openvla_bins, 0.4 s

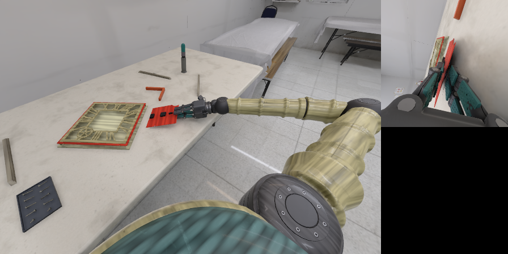R -65 -75 743, -97 13 19, 22 70 68, 16. Base. Head -37 45. Camera 1269, 0 -71 -71

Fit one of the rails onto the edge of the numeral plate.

147 118 116 128 128 128 82 128 128 128 128 128
